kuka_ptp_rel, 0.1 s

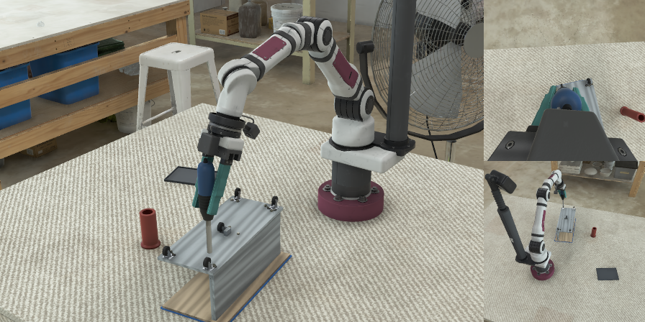R joints -3 38 62 -24 68 -4, 581 16 261, 38 -6 -92, -16 -99 0, 32. Camera 1475 824 887, -71 -57 -41, -61 79 -3

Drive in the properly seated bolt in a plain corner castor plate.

PTP_REL {A1 0.25, A2 0.42, A3 -1.01, A4 -0.18, A5 1.12, A6 -0.77}
GRIP(23.0)
